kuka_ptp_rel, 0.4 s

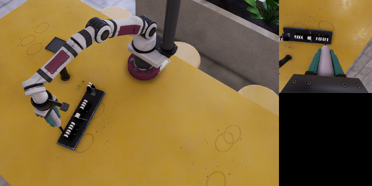R joints 4 50 53 -28 92 42, 527 -35 943, -1 -1 -100, 96 29 -1, 29. Camera 673 495 1875, -41 -32 -85, -62 79 0

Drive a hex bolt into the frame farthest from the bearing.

PTP_REL {A1 -0.41, A2 1.04, A3 2.60, A4 1.86, A5 -4.70, A6 2.29}
GRIP(0.0)
